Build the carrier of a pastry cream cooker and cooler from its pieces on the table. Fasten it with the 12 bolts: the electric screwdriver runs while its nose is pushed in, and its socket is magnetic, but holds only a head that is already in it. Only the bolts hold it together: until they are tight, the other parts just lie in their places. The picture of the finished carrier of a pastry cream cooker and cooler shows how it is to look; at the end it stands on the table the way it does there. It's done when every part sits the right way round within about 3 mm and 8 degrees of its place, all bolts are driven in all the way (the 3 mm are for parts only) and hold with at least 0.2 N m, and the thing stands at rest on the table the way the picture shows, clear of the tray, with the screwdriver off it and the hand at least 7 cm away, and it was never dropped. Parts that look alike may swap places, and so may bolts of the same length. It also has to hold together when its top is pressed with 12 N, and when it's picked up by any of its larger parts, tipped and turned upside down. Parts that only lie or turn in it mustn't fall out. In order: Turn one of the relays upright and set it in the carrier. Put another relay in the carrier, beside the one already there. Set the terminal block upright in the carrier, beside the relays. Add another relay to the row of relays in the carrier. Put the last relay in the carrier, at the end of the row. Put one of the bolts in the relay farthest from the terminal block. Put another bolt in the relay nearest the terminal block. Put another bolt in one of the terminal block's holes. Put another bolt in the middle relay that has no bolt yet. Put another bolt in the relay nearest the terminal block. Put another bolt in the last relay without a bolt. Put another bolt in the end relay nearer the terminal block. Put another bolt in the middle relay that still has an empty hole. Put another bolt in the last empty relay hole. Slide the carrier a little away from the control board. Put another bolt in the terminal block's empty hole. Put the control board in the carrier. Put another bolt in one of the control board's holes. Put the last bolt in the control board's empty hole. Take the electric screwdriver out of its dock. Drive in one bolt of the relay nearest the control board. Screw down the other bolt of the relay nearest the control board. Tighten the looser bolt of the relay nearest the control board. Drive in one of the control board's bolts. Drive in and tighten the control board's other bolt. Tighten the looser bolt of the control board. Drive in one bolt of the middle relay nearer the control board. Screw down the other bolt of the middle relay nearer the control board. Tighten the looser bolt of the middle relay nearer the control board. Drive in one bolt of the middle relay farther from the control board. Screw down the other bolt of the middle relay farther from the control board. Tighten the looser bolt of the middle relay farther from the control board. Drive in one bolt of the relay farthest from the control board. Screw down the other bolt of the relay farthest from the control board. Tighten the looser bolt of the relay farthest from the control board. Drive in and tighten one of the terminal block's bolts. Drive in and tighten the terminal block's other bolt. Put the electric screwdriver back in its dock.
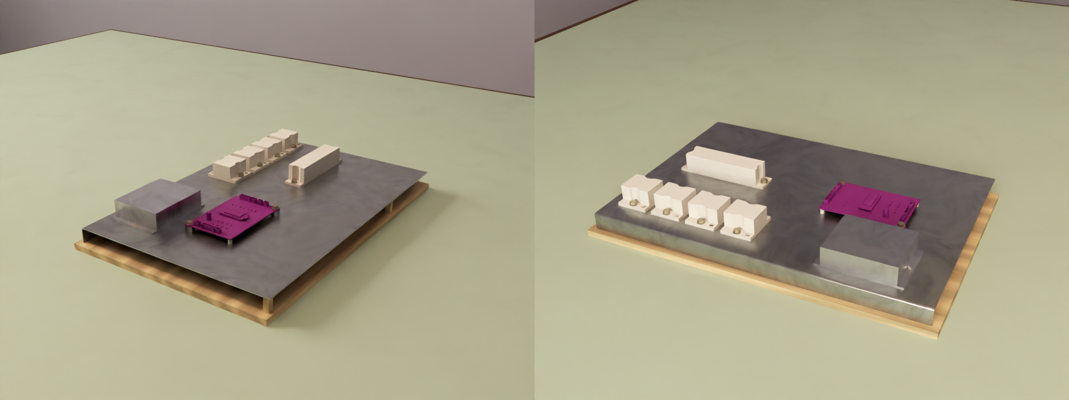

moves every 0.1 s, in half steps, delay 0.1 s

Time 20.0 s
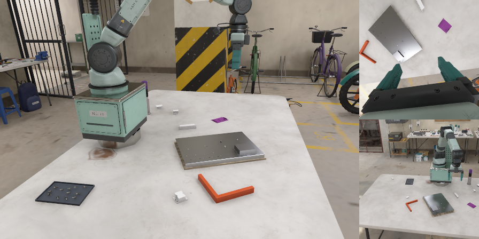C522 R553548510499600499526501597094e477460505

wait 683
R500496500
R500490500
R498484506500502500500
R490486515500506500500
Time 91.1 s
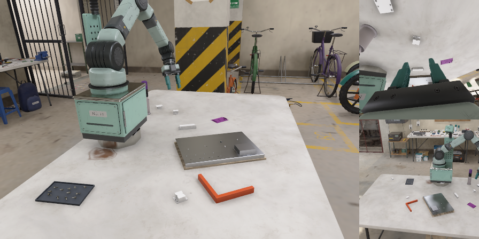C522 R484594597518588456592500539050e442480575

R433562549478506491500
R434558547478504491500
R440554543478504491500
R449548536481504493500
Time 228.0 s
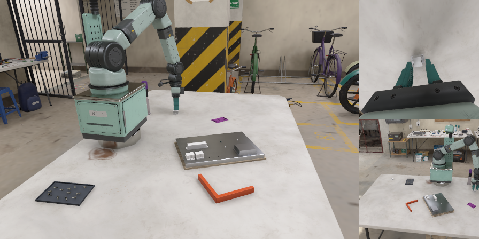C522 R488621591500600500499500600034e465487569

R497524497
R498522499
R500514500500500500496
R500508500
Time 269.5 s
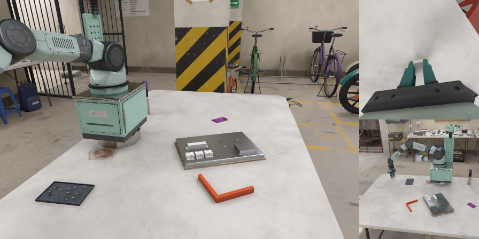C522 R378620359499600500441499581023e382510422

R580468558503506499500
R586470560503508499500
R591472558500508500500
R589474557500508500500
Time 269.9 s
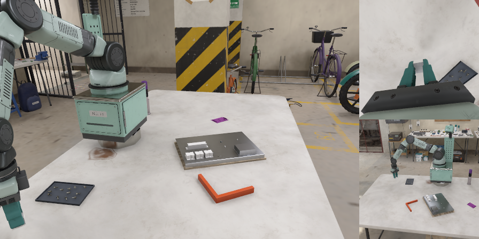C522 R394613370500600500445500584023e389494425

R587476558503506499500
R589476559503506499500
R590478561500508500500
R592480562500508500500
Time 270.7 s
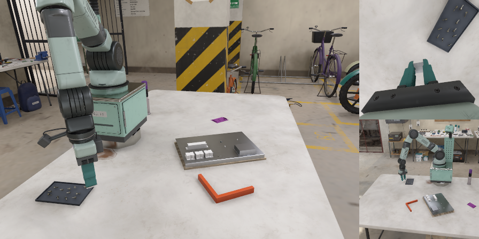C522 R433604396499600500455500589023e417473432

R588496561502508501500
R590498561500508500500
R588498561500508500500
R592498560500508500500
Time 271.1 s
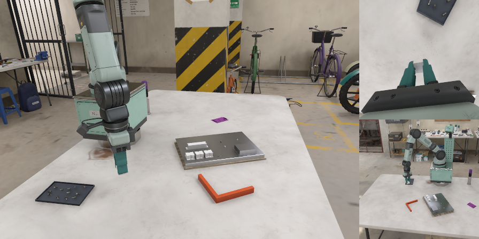C522 R452603409499600500460500592023e433470436

R591500559500508500500
R592504562501506498500
R589506559501506498500
R592506560500508500500
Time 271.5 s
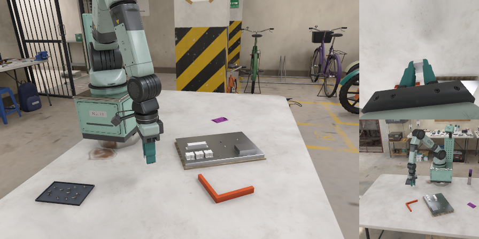C522 R471603422500600500465500594023e450468443

R591506559500508500500
R586508560500508500500
R589512563501508498500
R590514561500506500500
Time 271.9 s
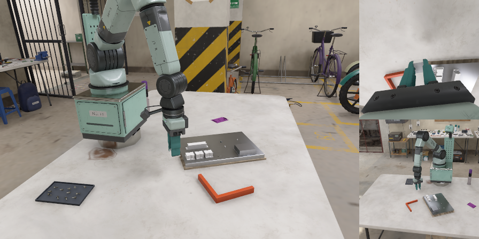C522 R490604435499600500471500596023e466470452

R591514558500506500500
R591516558500508500500
R588518556501508498500
R580520558501506498500
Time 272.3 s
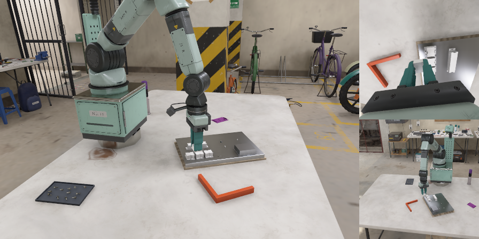C522 R510608447499600500476500597023e480475462

R569522553500506500500
R555526541500504500500
R539530526
R520530514501502498500
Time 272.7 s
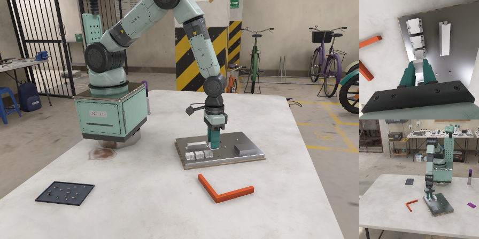C522 R525612458499600500480500598023e490481471

R509524506
R504514500
R500506500
hold
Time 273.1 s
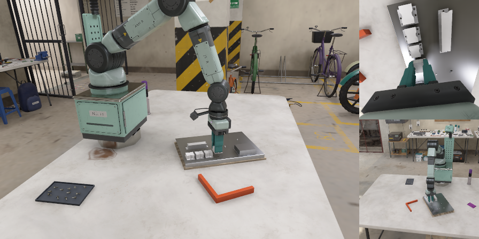C522 R528618460500600500481500598023e493486471

hold
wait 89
R501502498
R499504497
R499506497
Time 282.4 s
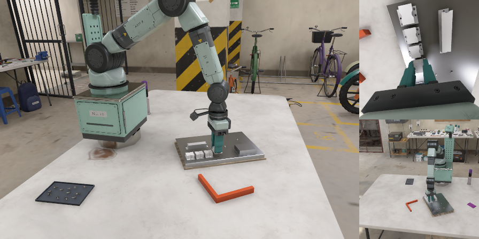C522 R528618460500600500481500598023e493486471

R499508497
R501508496
R501506496
R501504498
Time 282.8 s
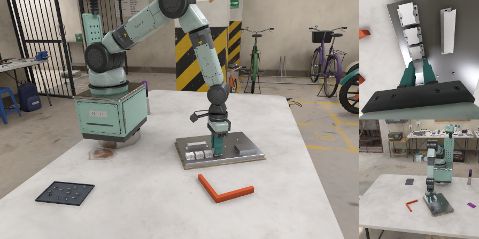C522 R528619459500600500481500598023e494487470

R500504500
R500506500
R500506500
R500504500
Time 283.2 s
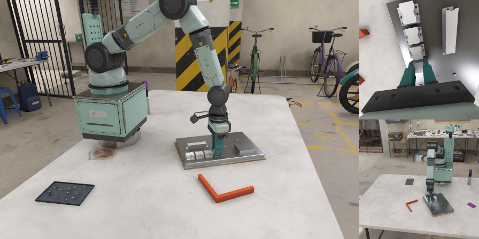C522 R528620459500600500481500598023e494488470

R500504500
R500506500
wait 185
R500506500500500500514
R500506500500500500508
hold
hold
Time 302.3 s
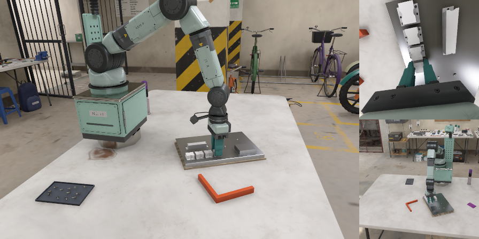C522 R528621459500600500481500598031e494488470

R500500500
R500496500
R500488500
R498476499
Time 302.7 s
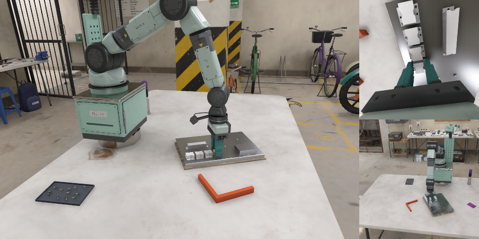C522 R528621459500600500481500598031e495489470

R497464497500502500500
R488460487501506498500
R475466475500512496500
R458476460499520491500
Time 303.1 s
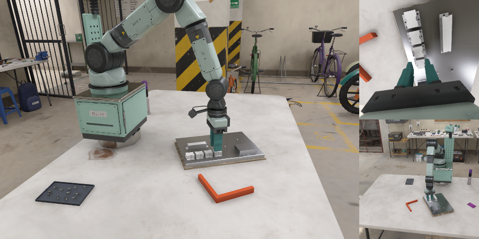C522 R526613457501600500484500599031e491483470

R448484447501526487496
R437490436499528487500
R431496430497530486500
R426500426498532484496
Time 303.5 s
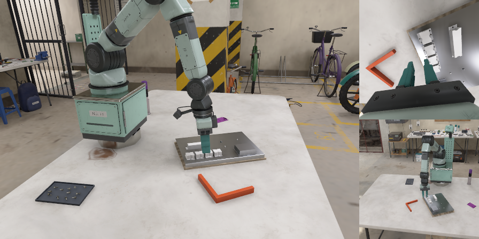C522 R514610446510599498503502600027e482477461

R427502424496532483500
R426502426494532483496
R425502429494532483500
R424500431493530484496
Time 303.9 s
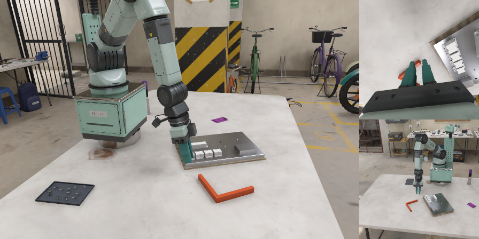C522 R498611430522597491527503596019e467475447

R421500432491530484500
R421502434490528481500
R420506436488526480500
R417506439486526481500
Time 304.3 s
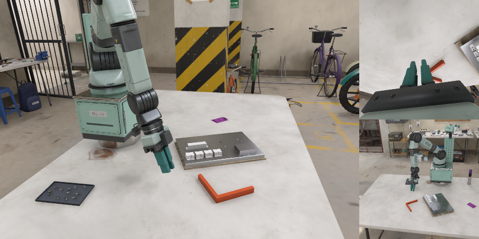C522 R482611415531593480548503588015e448477435

R412506439486526481500
R412504446486524481503
R405502447484524481500
R404502454483522483500
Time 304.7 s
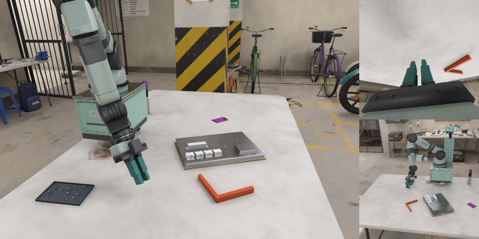C522 R463612403538585464564504577018e427482426

R402506459483522483496
R401506472485518483500
R402502487485516483495
R409500503486512486500
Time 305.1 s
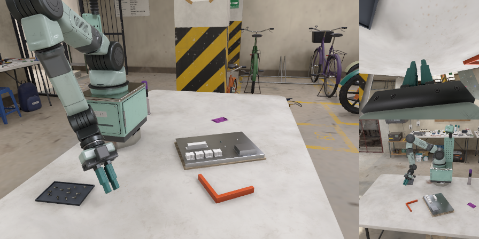C522 R442613396542575449575504566012e404488423

R407502513488510487500
R409502522488508487500
R411502529490506487500e398528541
R415504531491504490500
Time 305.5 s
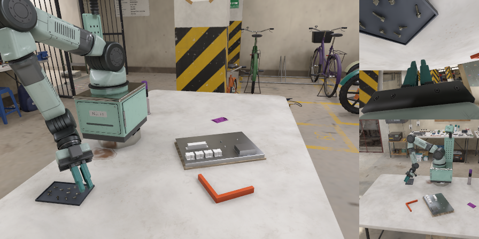C522 R422613399545565439580501561012e383494428

R427506527490504492500
R444512521492502493500
R463518513496502494500
R478520506
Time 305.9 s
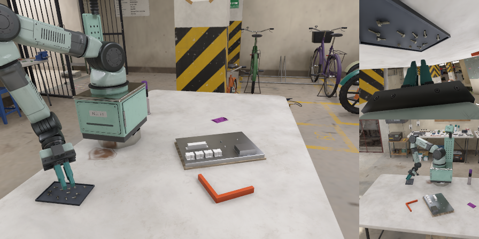C522 R408615404548559434581500559012e366500436

R490518503
R497512501
hold
hold
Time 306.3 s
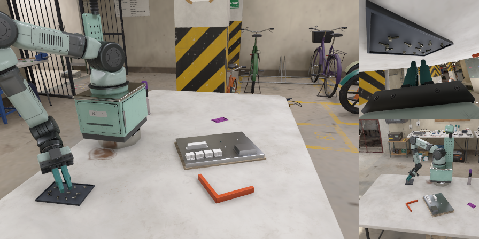C522 R406618405548558434581500558012e363504437

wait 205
R498502499
R497508497
R495516496
R495522496
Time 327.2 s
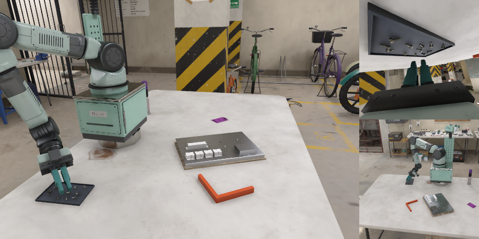C522 R406619404548558434581500558012e363505436

R497522497
R499518497
R498510499
hold
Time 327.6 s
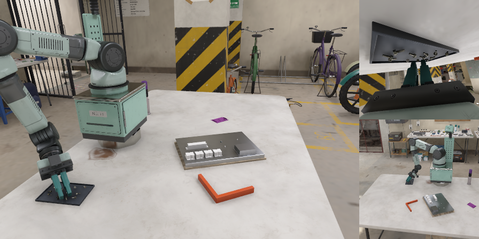C522 R405624404548558434581500558012e362509435

R500502500500500500497
R500500500500500500497
R500500500500500500505
R500500500500500500505
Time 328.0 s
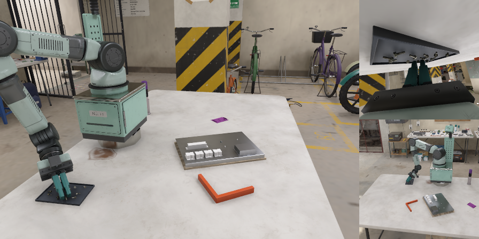C522 R405624404548558434581500558007e362510435

R500500500500500500505
R500500500500500500505
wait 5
Re538498470
hold
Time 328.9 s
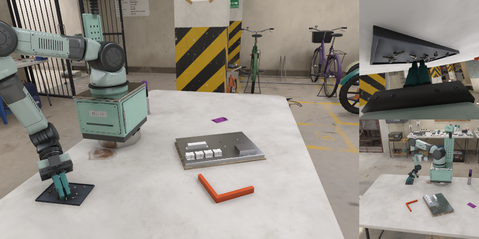C522 R405624404548558434581500558006e362510435

hold
hold
hold
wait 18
R500496500
